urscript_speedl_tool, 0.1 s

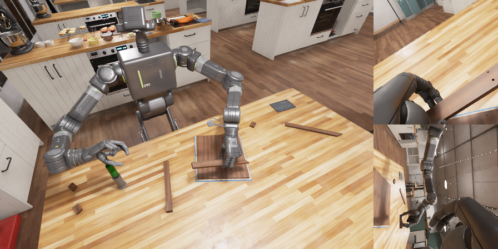R -295 568 422, 83 52 -21, 47 -44 77, 32, tips 15 23 124, 24 70 126, 6 70 125, -10 40 66, -21 39 60. L 120 718 485, -25 97 -3, -21 -2 98, 24, tips 15 -27 124, 24 -66 126, 6 -66 125, -10 -43 56, -22 -42 51. Base. Camera 850, -5 69 72, 100 7 0

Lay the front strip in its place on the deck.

speedl(in_tool([0.000, 0.000, 0.000, 0.00, 0.00, 0.00]), a=5) # right
rq_move(170) # right
set_thumb([0.000, 0.000, 0.000]) # right
set_index([0.000, 0.000, 0.000]) # right
set_middle([0.000, 0.000, 0.000]) # right
set_ring([0.000, 0.000, 0.000]) # right
set_little([0.000, 0.000, 0.000]) # right
speedl(in_tool([-0.035, -0.028, 0.040, -0.02, -0.50, 0.46]), a=5) # left
rq_move(230) # left
set_thumb([0.000, 0.000, 0.000]) # left
set_index([0.000, 0.000, 0.000]) # left
set_middle([0.000, 0.000, 0.000]) # left
set_ring([0.000, 0.000, 0.000]) # left
set_little([0.000, 0.000, 0.000]) # left
set_base([0.000, 0.000, 0.00])
